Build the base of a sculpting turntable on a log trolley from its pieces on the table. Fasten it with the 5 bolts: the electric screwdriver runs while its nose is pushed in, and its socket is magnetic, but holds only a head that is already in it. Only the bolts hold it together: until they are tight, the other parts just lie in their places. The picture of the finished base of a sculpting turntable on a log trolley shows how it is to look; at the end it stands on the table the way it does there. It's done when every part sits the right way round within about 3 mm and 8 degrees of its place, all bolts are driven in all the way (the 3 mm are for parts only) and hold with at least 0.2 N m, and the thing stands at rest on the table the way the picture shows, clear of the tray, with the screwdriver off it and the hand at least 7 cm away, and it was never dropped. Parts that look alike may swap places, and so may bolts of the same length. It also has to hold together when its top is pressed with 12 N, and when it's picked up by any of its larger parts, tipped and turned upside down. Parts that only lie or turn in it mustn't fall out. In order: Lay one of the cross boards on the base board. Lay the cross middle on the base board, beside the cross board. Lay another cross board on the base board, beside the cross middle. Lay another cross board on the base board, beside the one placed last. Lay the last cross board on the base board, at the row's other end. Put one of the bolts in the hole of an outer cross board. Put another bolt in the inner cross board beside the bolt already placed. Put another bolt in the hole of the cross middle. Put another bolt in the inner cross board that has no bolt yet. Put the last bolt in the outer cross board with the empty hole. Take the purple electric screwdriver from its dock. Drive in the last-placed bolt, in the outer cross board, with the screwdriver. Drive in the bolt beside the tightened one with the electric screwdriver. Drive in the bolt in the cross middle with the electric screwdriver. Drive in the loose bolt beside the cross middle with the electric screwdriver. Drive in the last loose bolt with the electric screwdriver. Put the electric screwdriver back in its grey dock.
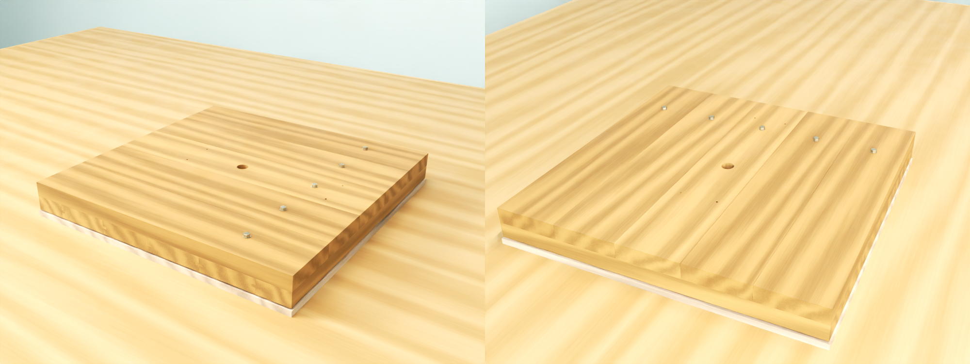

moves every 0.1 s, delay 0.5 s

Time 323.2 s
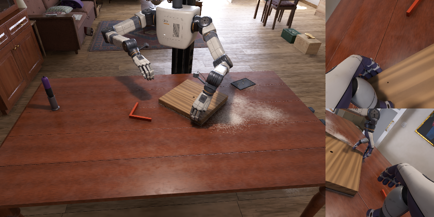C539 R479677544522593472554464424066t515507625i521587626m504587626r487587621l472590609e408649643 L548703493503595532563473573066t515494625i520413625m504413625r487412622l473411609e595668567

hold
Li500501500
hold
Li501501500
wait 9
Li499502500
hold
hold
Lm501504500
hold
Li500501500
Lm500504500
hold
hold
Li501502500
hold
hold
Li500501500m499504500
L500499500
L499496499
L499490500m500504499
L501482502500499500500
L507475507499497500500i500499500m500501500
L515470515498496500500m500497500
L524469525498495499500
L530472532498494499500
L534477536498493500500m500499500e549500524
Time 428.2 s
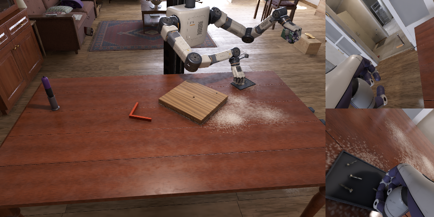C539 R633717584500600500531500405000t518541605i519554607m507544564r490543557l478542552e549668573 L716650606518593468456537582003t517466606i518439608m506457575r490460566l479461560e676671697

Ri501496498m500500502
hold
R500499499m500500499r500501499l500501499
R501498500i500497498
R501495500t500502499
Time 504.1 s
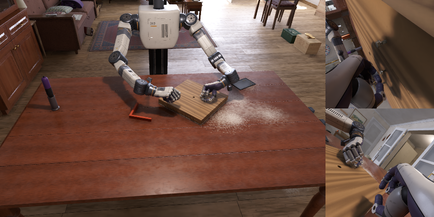C539 R520697509562578490577438486004t518533606i518561608m507544574r490540566l479539560e429669583 L563704517460547421584484448000t518460606i519446608m506456570r490459562l479461556e598687619

hold
hold
hold
hold
hold
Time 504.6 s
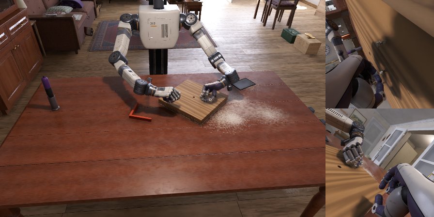C539 R520697509562578490577438486004t518533606i518561608m507544574r490540566l479539560e429669583 L563704517460547421584484448000t518460606i519446608m506456570r490459562l479461556e598687619

hold
hold
hold
hold
L501500500
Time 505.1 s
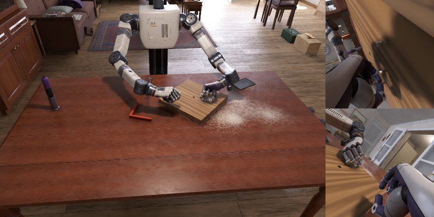C539 R520697509562578490577438486004t518533606i518561608m507544574r490540566l479539560e429669583 L563704517460547421584484448000t518460606i519446608m506456570r490459562l479461556e598687619

L502500501
L503500501
L503501501i500501499
L503501501
L503501501
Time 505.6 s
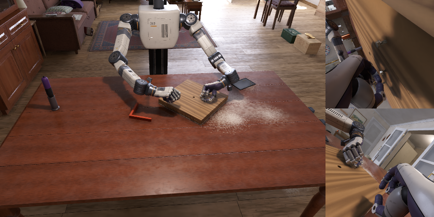C539 R520697509562578490577438486004t518533606i518561608m507544574r490540566l479539560e429669583 L563704517460547421584484448000t518460606i519446608m506456570r490459562l479461556e598687619

L501502500
L500502500
Lt499500500i500501500
Lt500502500i500498500
Lt500505500i499495500
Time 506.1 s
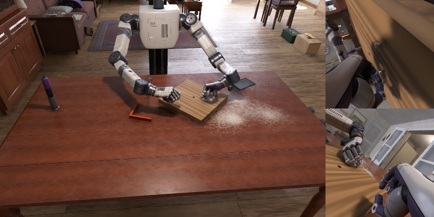C539 R520697509562578490577438486004t518533606i518561608m507544574r490540566l479539560e429669583 L565705518460547421584484448000t518460606i519446607m506456570r490459562l479461556e598687620

Lt500506500i499494500m500500501r500500501l500500501
Lt500505500i499495500m500500503r500500502l500500502
Lr500501503l500500502
Lm500500502l500500502
Lm500500501r500500502
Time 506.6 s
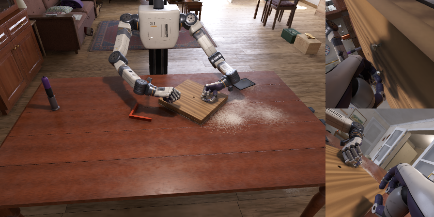C539 R520697509562578490577438486004t518533606i518561608m507544574r490540566l479539560e429669583 L565705518460547421584484448000t518461606i519445607m506456570r490459562l479461556e598687620

Lm500500501
hold
hold
hold
hold
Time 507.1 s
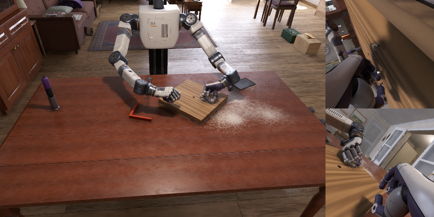C539 R520697509562578490577438486004t518533606i518561608m507544574r490540566l479539560e429669583 L565705518460547421584484448004t518466606i518439608m506456573r490460565l479461559e599687620

hold
hold
hold
hold
hold
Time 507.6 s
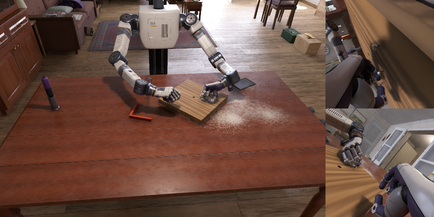C539 R520697509562578490577438486004t518533606i518561608m507544574r490540566l479539560e429669583 L565705518460547421584484448004t518467606i518439608m506456574r490459566l479461559e599687620

hold
hold
hold
hold
hold
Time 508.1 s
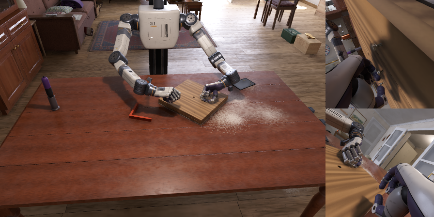C539 R520697509562578490577438486004t518533606i518561608m507544574r490540566l479539560e429669583 L565705518460547421584484448004t518467606i518439608m506456574r490459566l479461559e599687620

hold
hold
hold
hold
hold
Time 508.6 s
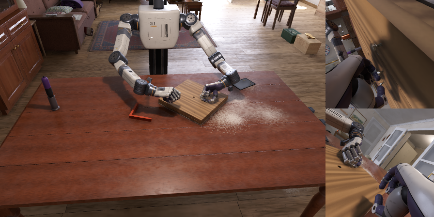C539 R520697509562578490577438486004t518533606i518561608m507544574r490540566l479539560e429669583 L565705518460547421584484448004t518467606i518439608m506456574r490459566l479461559e598687620

hold
hold
hold
hold
hold
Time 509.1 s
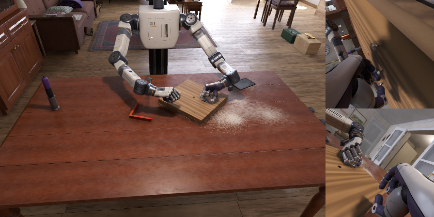C539 R520697509562578490577438486004t518533606i518561608m507544574r490540566l479539560e429669583 L565705518460547421584484448004t518467606i518439608m506456574r490459566l479461559e598687620

hold
hold
hold
hold
hold
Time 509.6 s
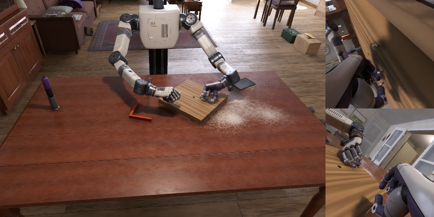C539 R520697509562578490577438486004t518533606i518561608m507544574r490540566l479539560e429669583 L565705518460547421584484448004t518467606i518439608m506456574r490459566l479461559e599687620

hold
hold
hold
hold
hold
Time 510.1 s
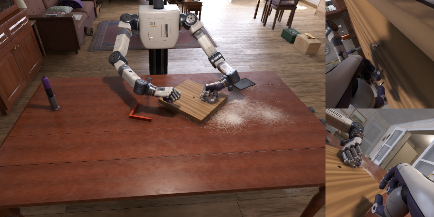C539 R520697509562578490577438486004t518533606i518561608m507544574r490540566l479539560e429669583 L565705518460547421584484448004t518467606i518439608m506456574r490459566l479461559e599687620

hold
hold
hold
hold
hold
